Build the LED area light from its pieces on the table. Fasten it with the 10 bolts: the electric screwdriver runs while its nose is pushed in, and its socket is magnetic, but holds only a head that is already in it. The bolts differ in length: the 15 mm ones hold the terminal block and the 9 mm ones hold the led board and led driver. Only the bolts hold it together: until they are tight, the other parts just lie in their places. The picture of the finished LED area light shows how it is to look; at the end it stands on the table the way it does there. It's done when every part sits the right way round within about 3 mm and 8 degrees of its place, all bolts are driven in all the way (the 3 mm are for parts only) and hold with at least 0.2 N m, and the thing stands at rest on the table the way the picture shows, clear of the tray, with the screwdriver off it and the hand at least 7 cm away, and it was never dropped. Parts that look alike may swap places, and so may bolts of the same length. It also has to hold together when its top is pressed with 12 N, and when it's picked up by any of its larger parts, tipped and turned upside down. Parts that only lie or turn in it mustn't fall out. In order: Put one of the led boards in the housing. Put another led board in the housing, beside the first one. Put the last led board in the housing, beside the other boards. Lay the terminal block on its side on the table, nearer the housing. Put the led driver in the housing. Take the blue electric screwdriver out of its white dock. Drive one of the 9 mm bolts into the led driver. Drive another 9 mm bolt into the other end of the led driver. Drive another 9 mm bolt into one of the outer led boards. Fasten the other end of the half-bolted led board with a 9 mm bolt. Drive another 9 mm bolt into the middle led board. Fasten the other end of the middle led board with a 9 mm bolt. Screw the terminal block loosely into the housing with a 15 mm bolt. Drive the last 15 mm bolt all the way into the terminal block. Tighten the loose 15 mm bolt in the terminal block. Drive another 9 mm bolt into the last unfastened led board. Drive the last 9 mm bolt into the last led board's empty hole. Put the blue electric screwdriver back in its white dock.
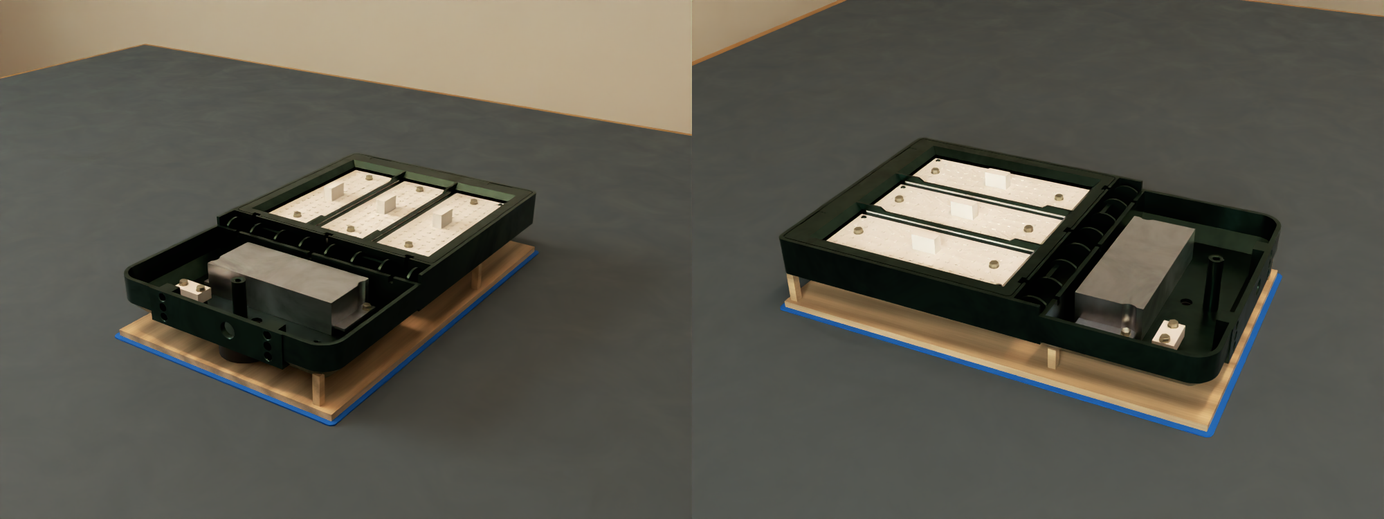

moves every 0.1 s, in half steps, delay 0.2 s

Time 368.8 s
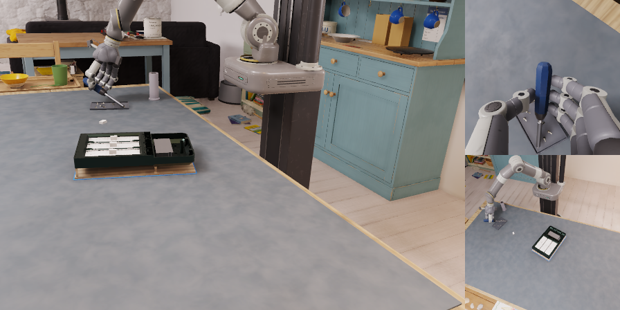C522 R368605682458591498537519591021t500476675i530522677m500521678r470520678e453475641

hold
hold
hold
hold
hold
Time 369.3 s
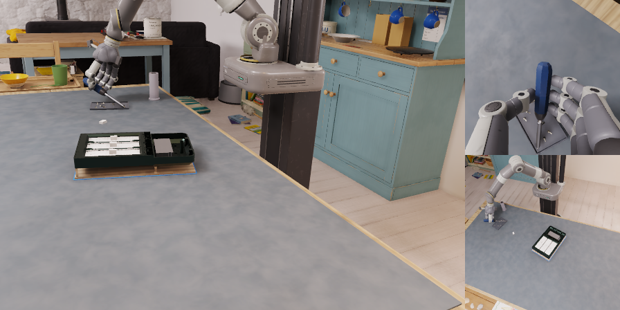C522 R368605682458591498537519591021t500476675i530522677m500521678r470520678e453475641

hold
hold
hold
hold
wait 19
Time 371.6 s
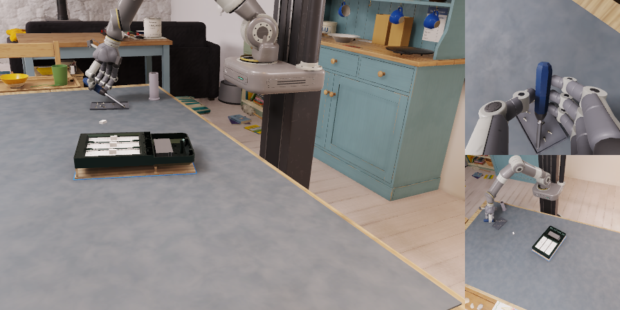C522 R368605682458591498537519591021t500476675i530522677m500521678r470520678e453475641

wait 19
Rr500489496
hold
hold
hold
hold
hold
hold
hold
hold
Ri500492498
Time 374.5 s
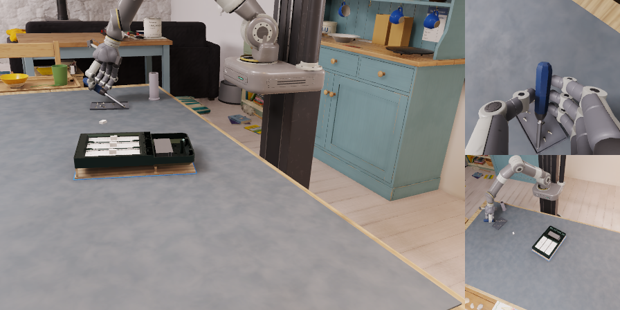C522 R368605682458591498537519591021t500476675i530522677m500521678r470520678e453475641

hold
hold
hold
Ri500491497
hold
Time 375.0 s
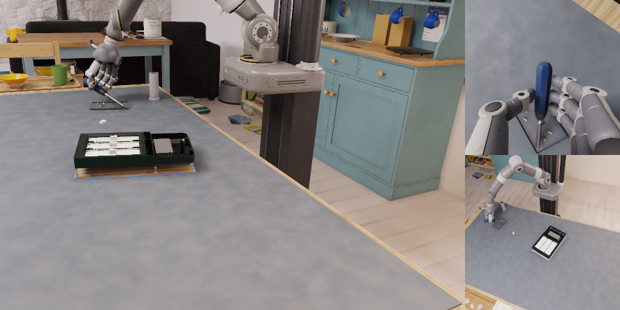C522 R368605682458591498537519591021t500477675i530522677m500521678r470520678e453475641

R496486501
R489474499500496500500
R497472478505482494500
R508476450507466489500
R516482428509456489500
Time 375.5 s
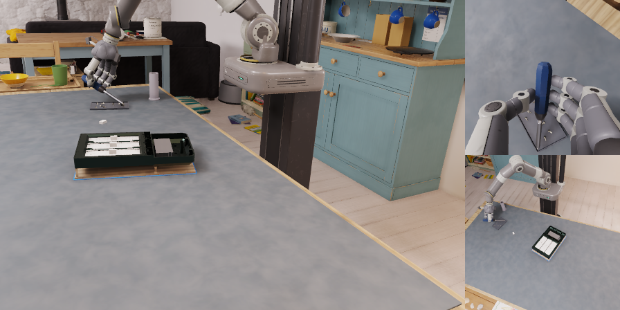C522 R367601680460592496531517593021t500476675i530522677m500521678r470520678e454474640

R524486422510450486500
R530488420510448486500
R531486422510448486500
R534486427510450484500
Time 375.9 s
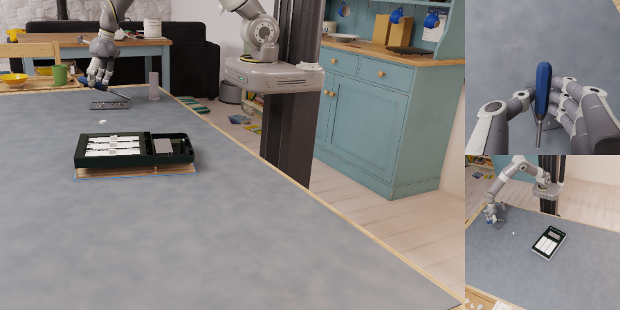C522 R372597664471595491496508600021t500476675i530522677m500521678r470520678e459470634

R537488430508450485500
R540488433508448485500
R543486435509448487500
R543486437509448487500m500491497
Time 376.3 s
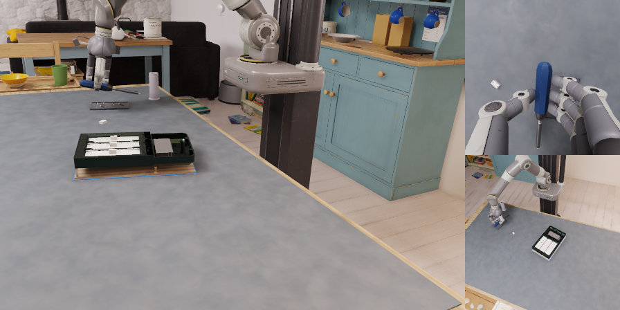C522 R380595649485598490459503591021t500476675i530522677m500521678r470520678e463467629

R547488440510448484500
R546488446510448484500
R546488451508448485500
R547488456508448485500
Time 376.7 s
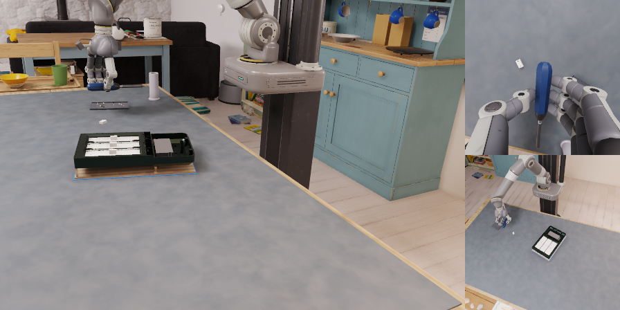C522 R390592637498600494427503568021t500477675i530522677m500521678r470520678e468464625

R548488458508448485500
R547488461507448483500
R545490463507450483500
R544490466508450485500
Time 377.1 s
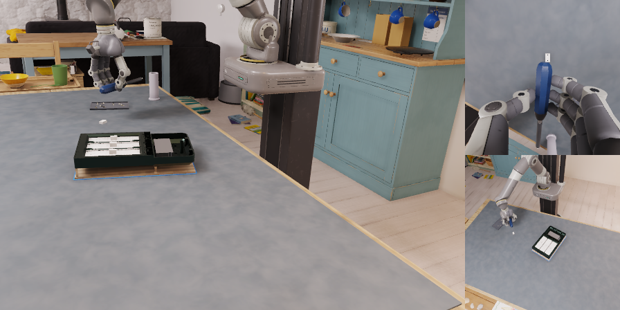C522 R400589628510600501406508534021t500477675i530522677m500521678r470520678e473462622

R543490470510448484500
R544488474509448483500
R542488475509450483500
R539488476509450483500
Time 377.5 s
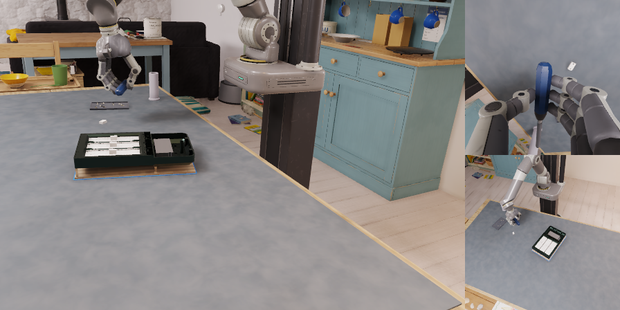C522 R409587621518597514402519496021t500477675i530522677m500521678r470520678e476461619

R535488479509450483500
R532490482509450483500
R529490485509450483500
R529490485509452483500
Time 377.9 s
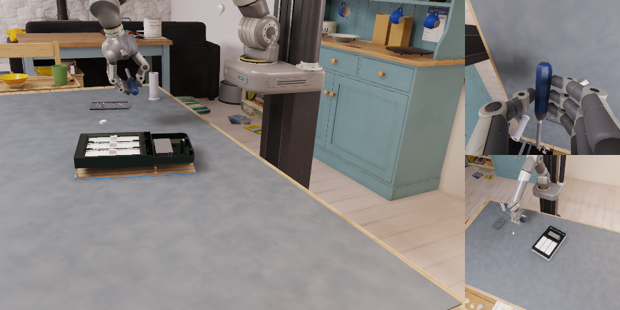C522 R417584617522593528413532461021t500477675i530522677m500521678r470520678e480460616

R528488487511452482500
R526488488514450483500
R525490486514450483500
R523490487513452481500
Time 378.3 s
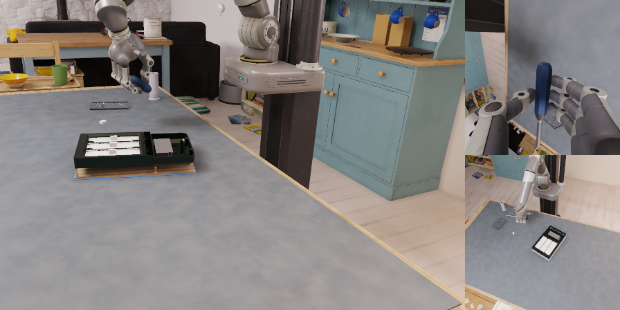C522 R422582614519588544439546436021t500477675i530522677m500521678r470520678e483459613

R520488490513452481500
R515488489513452481500e518500476
R515488487516454483500
R512490486518454482500
